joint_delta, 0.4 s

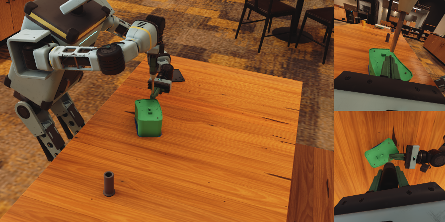R joints 122 5 -82 86 -83 99 -111, 455 49 1060, 1 1 -100, -23 97 1, 34. L joints 65 46 -66 98 144 -42 86, 455 61 896, 1 -99 -14, -100 -1 0, 2. Torso joints 433. Base. Camera 998 -1535 1923, -24 80 -55, 95 32 6

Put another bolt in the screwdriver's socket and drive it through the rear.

R501500501500501501500467 L508506500512498505513504
